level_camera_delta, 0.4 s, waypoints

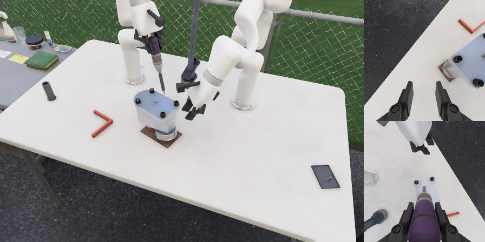R -107 542 951, 26 91 -31, -77 0 -64, 37. L 29 712 769, -50 86 -13, -27 -1 96, 40. Camera 1010, 0 71 71, 100 0 0

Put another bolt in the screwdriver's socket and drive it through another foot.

R551518478515499513463 L580515465504448492500
